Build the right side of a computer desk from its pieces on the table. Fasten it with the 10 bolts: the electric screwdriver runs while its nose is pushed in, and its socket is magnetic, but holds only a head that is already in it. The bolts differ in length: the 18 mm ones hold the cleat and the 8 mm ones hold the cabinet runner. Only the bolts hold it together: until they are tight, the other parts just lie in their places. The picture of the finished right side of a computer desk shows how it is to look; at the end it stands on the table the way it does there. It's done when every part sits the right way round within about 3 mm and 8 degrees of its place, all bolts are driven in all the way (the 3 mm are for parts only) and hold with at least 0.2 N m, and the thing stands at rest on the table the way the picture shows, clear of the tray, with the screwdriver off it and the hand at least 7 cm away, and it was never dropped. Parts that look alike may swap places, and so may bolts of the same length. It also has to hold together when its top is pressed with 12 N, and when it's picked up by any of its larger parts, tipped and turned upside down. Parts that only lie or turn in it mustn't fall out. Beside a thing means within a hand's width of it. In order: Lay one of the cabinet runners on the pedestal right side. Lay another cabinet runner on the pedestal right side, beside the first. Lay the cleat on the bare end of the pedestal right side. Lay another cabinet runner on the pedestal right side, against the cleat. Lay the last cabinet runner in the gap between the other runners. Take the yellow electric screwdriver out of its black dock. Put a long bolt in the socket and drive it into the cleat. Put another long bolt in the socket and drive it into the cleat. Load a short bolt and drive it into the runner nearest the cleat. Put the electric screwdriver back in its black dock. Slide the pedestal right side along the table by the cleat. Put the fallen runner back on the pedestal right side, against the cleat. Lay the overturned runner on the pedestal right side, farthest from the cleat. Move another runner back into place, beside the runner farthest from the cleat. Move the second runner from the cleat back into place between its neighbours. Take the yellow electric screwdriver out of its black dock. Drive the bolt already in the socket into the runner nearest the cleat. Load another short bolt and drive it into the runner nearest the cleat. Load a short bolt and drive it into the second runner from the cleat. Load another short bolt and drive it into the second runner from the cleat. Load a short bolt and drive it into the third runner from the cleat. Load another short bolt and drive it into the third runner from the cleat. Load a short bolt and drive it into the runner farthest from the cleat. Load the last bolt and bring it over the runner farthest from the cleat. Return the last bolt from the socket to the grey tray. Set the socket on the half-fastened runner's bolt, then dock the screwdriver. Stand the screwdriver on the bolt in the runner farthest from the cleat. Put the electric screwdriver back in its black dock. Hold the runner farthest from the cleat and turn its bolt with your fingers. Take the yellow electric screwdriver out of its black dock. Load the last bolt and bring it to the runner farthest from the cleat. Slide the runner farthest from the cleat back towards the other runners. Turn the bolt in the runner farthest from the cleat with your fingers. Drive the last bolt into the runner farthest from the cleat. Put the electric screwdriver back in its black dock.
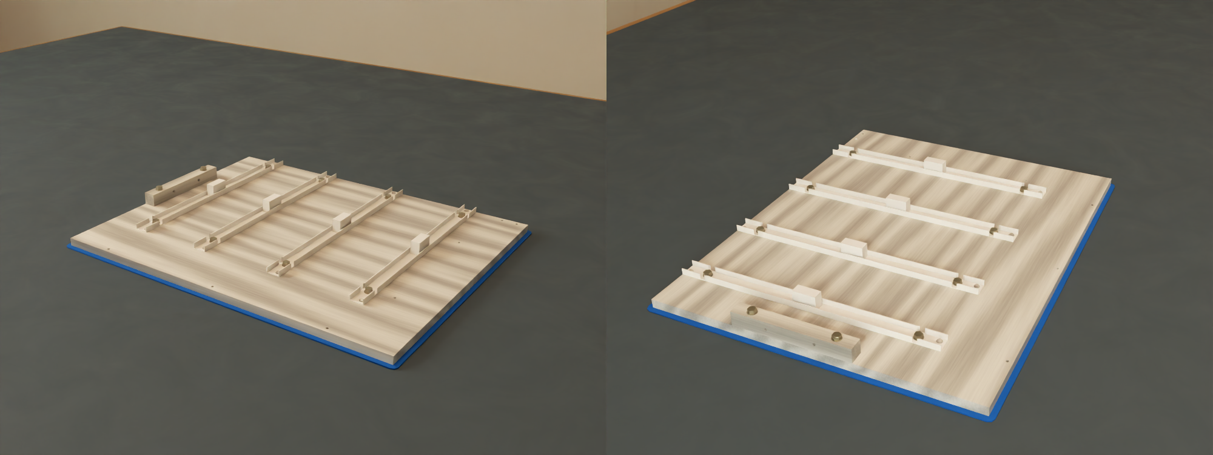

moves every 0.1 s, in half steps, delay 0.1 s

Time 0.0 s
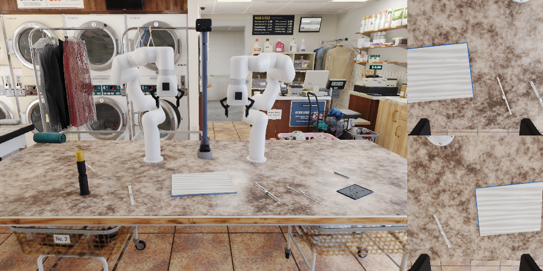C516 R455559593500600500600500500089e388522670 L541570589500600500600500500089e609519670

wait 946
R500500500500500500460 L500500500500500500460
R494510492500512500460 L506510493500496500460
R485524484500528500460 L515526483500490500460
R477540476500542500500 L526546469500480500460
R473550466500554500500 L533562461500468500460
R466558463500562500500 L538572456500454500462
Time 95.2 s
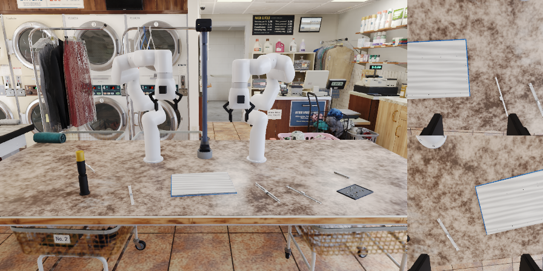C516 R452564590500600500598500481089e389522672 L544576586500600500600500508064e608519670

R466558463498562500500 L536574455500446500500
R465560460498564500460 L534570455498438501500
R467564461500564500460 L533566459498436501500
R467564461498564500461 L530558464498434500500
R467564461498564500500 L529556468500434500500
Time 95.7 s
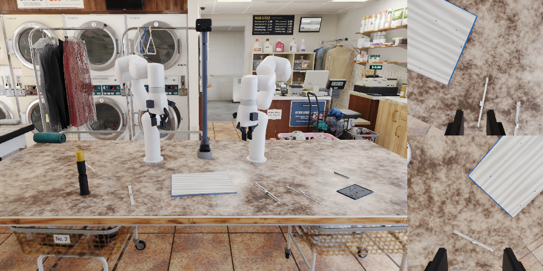C516 R443580579500600501570501429055e395519673 L554595574500600500583500556026e601517668

R469562461498562500500 L524550469498434501500
R467566461498564500500 L526550471498432500500
R468566463498562500500 L520546476498436500500
R468564463498564500500 L518544476498436500500
R468566463498564500500 L518542476500434500500
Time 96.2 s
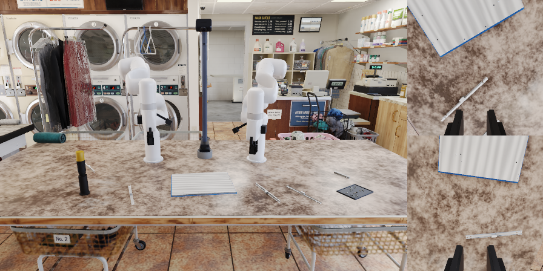C516 R433600568500600501511501401026e406516667 L561610565500600500528500596026e591515661

R468568463498562500500 L518540478500436500500
R470568464500562500500 L518536478498436500500
R470568462500562502500 L516538479498436500500
R467572459498564501500 L516538479498434500500
R469572461498562500500 L518536480498436500500
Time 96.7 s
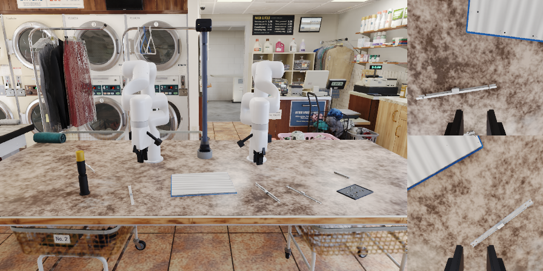C516 R425617558500600501458501409026e416515656 L565620560500600500473500596026e585515655

R467572461498564500500 L518534480498434500500
R469572461498564501500 L515534483500434500500
R474566465498556501500e549526436 L515532483500436502500
R479558470498548500500 L515534483500436500500
R484544473498538500500 L515532483498436500500
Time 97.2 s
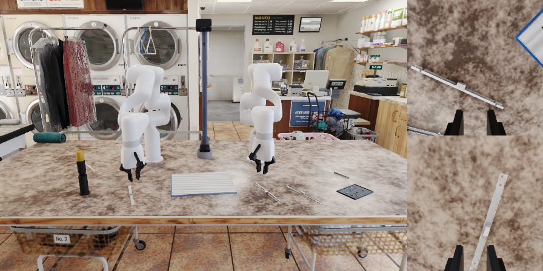C516 R417636548500600501415501448026e429520637 L570629554500600500421500562026e579517646

R486532482498526500500 L513532483498436500500e471510474
R496516491498512500500 L514532485500436500500
L508530485500438500500
R500500498 L512530485498436500500
L514530487498438500500
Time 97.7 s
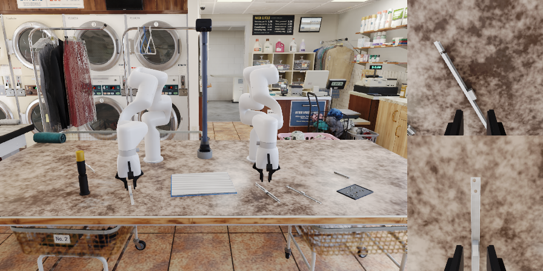C516 R414644544501600500405501467026e433525630 L574639549500600500400500498026e570521637

L511524488500450500500
L509516490500464500500
L503510495500480500500
L502504499500492500500
hold
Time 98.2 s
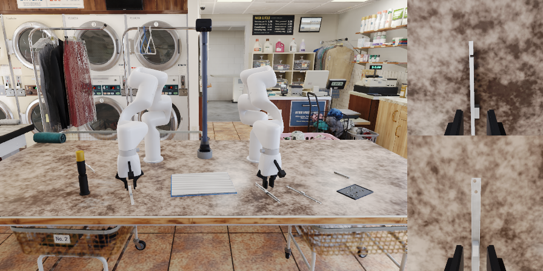C516 R414644544501600500406501467026e433524630 L576644547500600500407500463026e567523633

hold
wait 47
R500508500
R500522500
R500532500
R500534500
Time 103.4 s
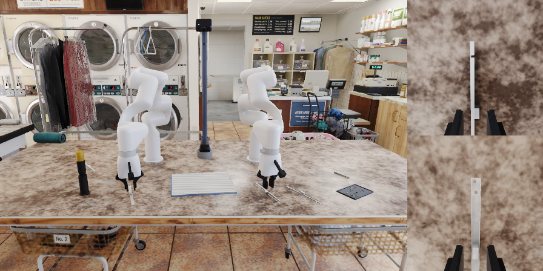C516 R414646544501600500406501467026e434525628 L576644547500600500407500463026e567523633

R500530500
R500524500
R500514500
hold
R500500500
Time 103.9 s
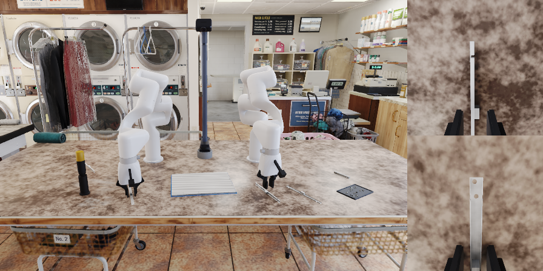C516 R414653544501600500406501467026e435528624 L576644547500600500407500463026e567523633

R500500500500500500474
hold
hold
hold
hold
hold
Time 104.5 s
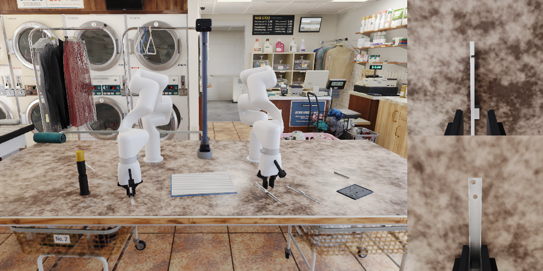C516 R414653544501600500406501467011e435528624 L576644547500600500407500463026e567523633

hold
hold
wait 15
R500492500
R500474502
R511460505500502500500
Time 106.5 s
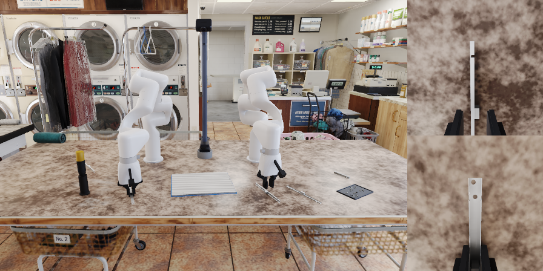C516 R414652544501600500406501467011e435528625 L576644547500600500407500463026e567523633

R540458514500506500500
R570466524502508500500
R586474528501508502500
R587484530501510502500
R593488534500510500500
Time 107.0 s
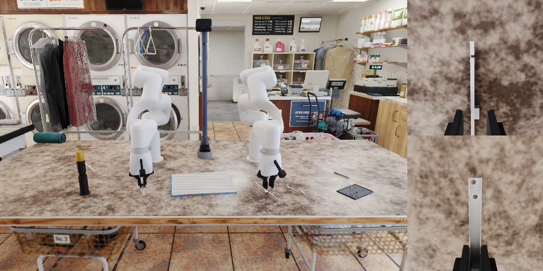C516 R429642549500600500404500473011e434522635 L576644547500600500407500463026e567523633

R585492532500510500500
R571496528500508498500
R558498523500506498500e511498515
R551498517500506500500
R557500519502506500500
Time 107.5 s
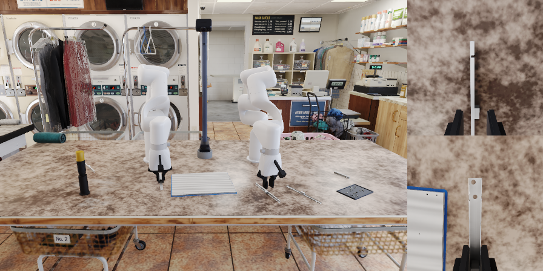C516 R449641557501600500402501481011e435520642 L576644547500600500407500463026e567523633

R568502523500508500500
R578504528500508500500
R575506529500506500500
R560508523500506500500
R546506516500506500500
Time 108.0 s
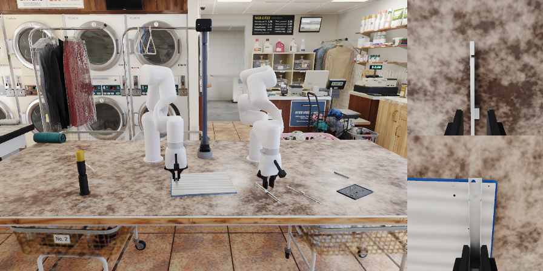C516 R469642564500600500401500488011e440520645 L576644547500600500407500463026e567523633

R529504509
hold
hold
R500500500
hold
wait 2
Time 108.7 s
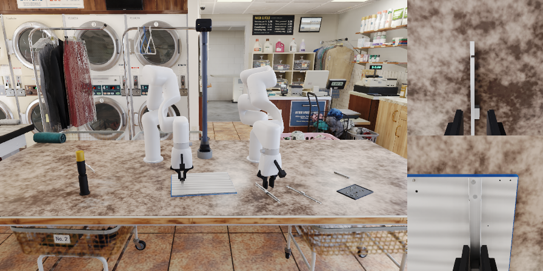C516 R473643565500600500401500490011e441521645 L576644547500600500407500463026e567523633

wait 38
R500502500
R500516500
R502532499
R502536499
R500528498
R500520498
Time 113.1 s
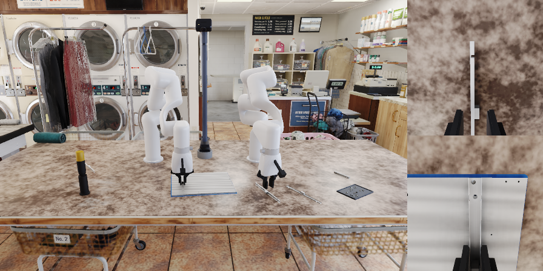C516 R473649565500600501401500490011e445523642 L576644547500600500407500463026e567523633

R500512500
R498508500
R500508500
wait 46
R500504500
R500502500500500500514
R500502500500500500511
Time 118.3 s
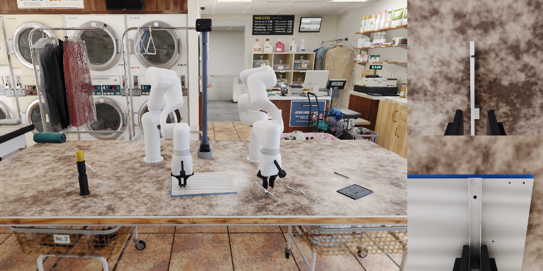C516 R473651565500600500401500490011e446524641 L576644547500600500407500463026e567523633

hold
hold
hold
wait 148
L500502500
L495508511
